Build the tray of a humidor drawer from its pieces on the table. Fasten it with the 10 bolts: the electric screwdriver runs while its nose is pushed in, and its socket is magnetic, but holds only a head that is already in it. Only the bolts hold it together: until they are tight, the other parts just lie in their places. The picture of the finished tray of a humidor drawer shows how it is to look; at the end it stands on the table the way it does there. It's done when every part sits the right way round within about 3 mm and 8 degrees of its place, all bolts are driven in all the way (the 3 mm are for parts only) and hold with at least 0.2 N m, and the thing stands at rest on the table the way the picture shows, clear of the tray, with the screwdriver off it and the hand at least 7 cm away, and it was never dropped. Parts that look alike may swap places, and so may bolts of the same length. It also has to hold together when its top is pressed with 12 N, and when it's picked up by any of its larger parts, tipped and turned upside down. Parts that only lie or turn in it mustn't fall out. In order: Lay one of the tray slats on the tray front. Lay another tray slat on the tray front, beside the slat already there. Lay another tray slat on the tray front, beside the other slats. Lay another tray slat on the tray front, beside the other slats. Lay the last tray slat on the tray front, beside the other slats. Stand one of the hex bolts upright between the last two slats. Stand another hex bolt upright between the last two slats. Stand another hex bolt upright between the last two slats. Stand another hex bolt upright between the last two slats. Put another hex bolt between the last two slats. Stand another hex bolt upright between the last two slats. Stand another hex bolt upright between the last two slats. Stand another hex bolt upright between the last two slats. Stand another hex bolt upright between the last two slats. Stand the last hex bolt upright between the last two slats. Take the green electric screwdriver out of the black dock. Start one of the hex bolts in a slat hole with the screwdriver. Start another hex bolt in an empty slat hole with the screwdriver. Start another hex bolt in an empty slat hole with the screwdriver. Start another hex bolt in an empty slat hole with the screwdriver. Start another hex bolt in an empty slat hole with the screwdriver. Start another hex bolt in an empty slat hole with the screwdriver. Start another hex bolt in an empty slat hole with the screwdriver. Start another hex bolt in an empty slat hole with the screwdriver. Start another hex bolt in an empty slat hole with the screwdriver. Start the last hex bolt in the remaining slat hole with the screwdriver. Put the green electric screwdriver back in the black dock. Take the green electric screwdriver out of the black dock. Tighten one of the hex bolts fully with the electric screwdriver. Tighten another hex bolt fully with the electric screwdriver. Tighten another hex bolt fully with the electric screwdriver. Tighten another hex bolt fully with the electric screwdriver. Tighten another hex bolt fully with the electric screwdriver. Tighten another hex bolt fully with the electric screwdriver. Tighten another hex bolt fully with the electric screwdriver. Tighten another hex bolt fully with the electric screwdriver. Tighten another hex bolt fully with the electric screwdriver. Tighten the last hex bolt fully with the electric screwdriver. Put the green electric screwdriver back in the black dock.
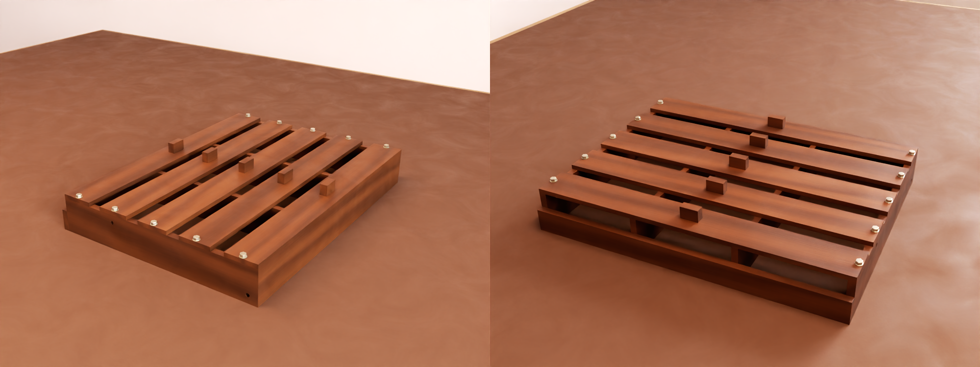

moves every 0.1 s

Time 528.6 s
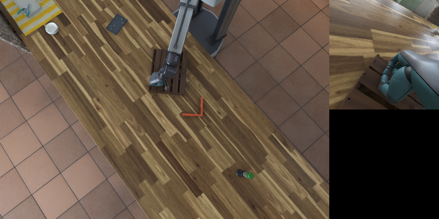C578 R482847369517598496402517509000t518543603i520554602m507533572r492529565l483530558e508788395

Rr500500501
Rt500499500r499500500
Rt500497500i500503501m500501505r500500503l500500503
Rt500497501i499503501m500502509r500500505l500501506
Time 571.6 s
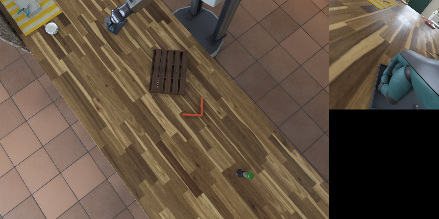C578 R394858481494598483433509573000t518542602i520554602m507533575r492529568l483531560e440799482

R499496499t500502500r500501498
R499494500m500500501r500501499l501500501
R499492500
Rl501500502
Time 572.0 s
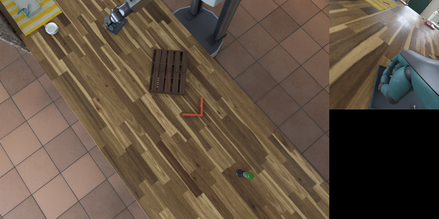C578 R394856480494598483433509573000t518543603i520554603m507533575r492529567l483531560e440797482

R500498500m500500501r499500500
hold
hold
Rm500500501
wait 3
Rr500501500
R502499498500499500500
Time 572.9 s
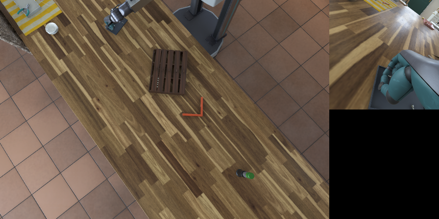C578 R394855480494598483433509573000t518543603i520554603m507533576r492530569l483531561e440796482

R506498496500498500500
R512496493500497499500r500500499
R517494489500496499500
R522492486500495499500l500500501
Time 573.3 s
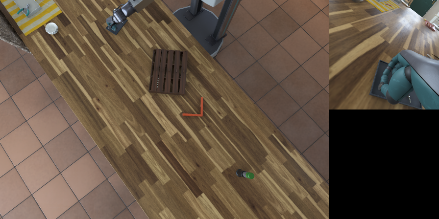C578 R400853477496598482429509570000t518543603i520554603m507533576r492530569l483531561e444795481

R525491484500494498500
R530489480500493498500
R535488477500492498500
R539487474501490498500
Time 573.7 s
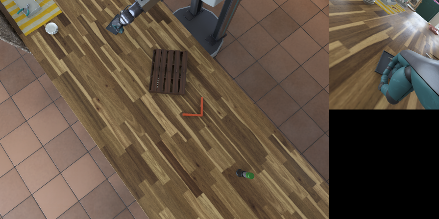C578 R414848468499599483422510562000t518543603i520554603m507533576r492530569l483531562e456790476

R541487472501490497500
R542488472501490497500
R542489472500490497500t499501499
R542490472500489497500
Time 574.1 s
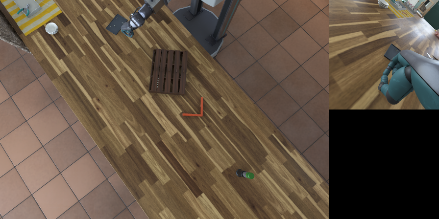C578 R433843456505599485414512550000t518543603i520554603m507533576r492530569l483531562e472785470

R542492472501489497500
R543494472501490497500
R543495472501490497500
R543495473501490497500
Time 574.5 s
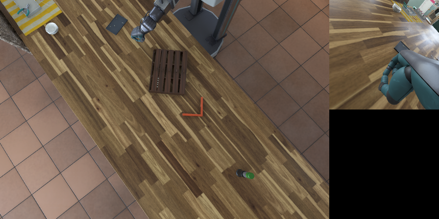C578 R452840445510599488408514537000t517543603i520554603m507533576r492530569l483531562e487781463

R544496473501489498500
R544498472501489498500
R543499471501490497500
R541499472501490497500
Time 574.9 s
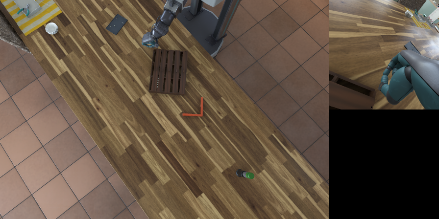C578 R471839433514599492404515523000t517543603i520554603m507533576r492530569l483531562e502780456

R539500474501490497500
R536501477501491498500
R530503480501493498500
R522506485500495498500
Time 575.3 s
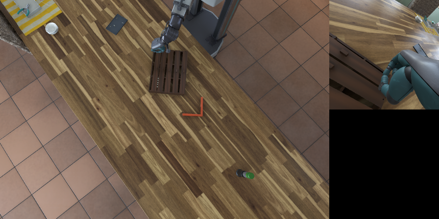C578 R486840424516599496402517511000t517543603i520554603m507533576r492530569l483531562e513780449

R513510490500496498500
R506511495
R501510498
R499507500
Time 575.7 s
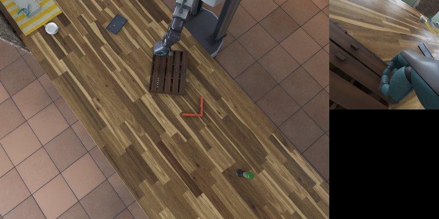C578 R489844422517598496402518509000t517543603i520554603m507533576r492530569l483531562e516783447

hold
Rt501502499
hold
hold
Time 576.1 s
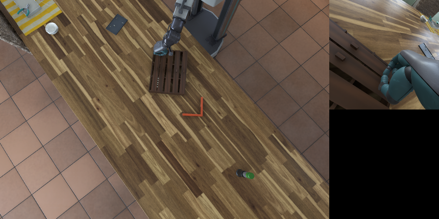C578 R488844422518598496402518509000t518543603i520554603m507533576r492530569l483531562e516784447

hold
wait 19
R498501498t500503498i500498498l501500500
R498502495m500500498r500499497l501500499
R498503493m500499497r500499496l501500498
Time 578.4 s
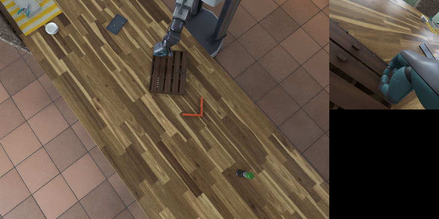C578 R488845420518598496402518509000t518543603i520554602m507533575r492530568l483531561e515784446

R498503494m500499496l501500498
R497504497r500500497
R498505499r500500497l501500499
R498504500m500500499
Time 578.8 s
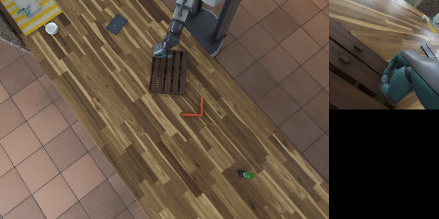C578 R488847419518598496402518509000t518543603i520554602m507532572r492529565l483530558e515786445

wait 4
Rm500500499
hold
R500500500
hold
hold
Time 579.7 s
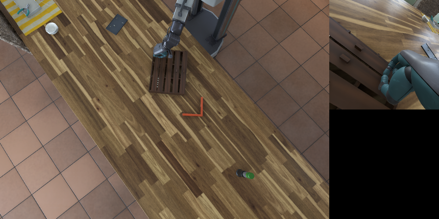C578 R488847419518598496402518509000t518543603i520554602m507533571r492529565l483530558e515786444

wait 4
Rt500502499i500498499
Rt500501500i500499500r500500499
Rt500499500i500501500r499500500l501500500
Rr499500500l499500500
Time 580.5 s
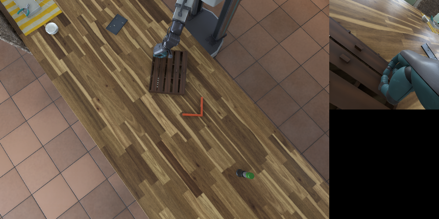C578 R488847419518598496402518509000t518543603i520554602m507533571r492529565l483530558e515786444

Rt500498500i500502500r500500499l500500501
Rt500498500i499503501m500501503r500500503l500500502
Rt500498501m499501508r500501507l501499505
R499498500t500498501m499501506r499501506l500501508
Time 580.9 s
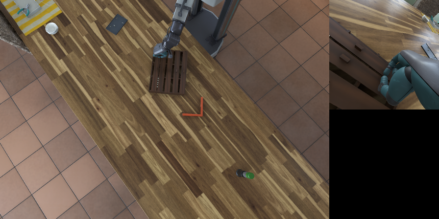C578 R488847419518598496402518509000t518540603i519557603m507533576r492529570l483530561e515786444

R499496500t500496501i500502501m500500507l500501506
R499493502i500502501m500501506r500501503
R500492504t500497500i500502501m500501506r500501503l500501502
R500491506t500497500i499502500r500501503l500501502
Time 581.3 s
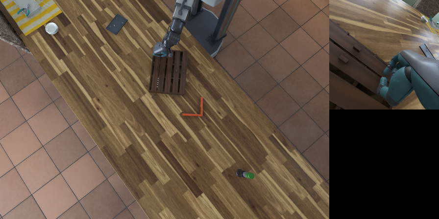C578 R488844420518598496402518509000t517537604i519560604m507534583r492531574l482531566e515784445

R499493507t500498500m500501503r499501503l500501502
R499495506m500501502r500500503l500501505
R499497504m500501502r500500502
Rm499501502l500501502
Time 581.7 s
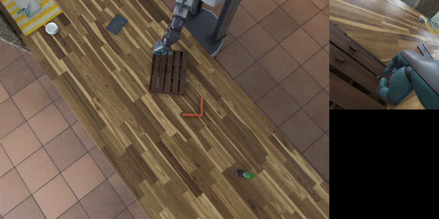C578 R488842422518598496402518509000t518535604i519561604m507535586r492531578l482532570e516782448

R499500501m499501501l500500501
Rm500501501l500500501
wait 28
R498500501500501500500
R494499505500504500500
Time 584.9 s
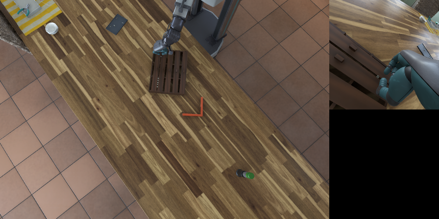C578 R488842422518598496402518509000t518535604i518561604m507536587r491531578l482532570e516782448

R488498509499508500500
R481498515499513501500
R475498520499518501500
R469497524499522500500
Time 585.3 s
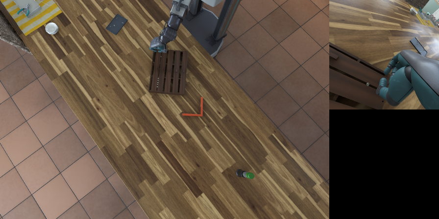C578 R481841428516598491405517527000t518535604i518561604m507536587r491531578l482532570e510781450

R464496526499525500500
R463497528499527501500
R463499529499528502500
R462500529499528502500
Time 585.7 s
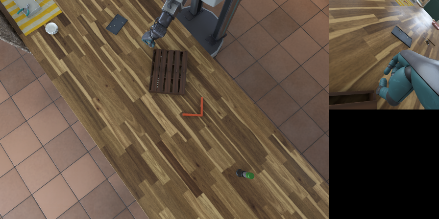C578 R466840440510598484422518560000t518535604i518561604m507536587r491531578l482532570e497780454

R462500528499527502500
R462500528500527501500
R463501528500527501500
R463502528500528502500
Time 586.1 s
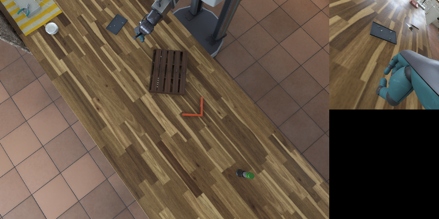C578 R450840451502598480452519586000t518535604i518561604m507536587r491531578l482532570e481781458

R463504529500528502500
R464505528500527502500
R464506527501527502500
R463507526501527502500
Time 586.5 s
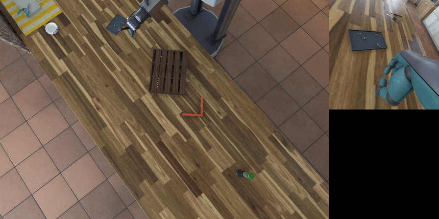C578 R434842463491598481489518598000t518535604i518561604m507536587r491531578l482532570e463783462

R462508526501527502500
R463509526501527502500
R463509526501527502500
R464509526501527502500
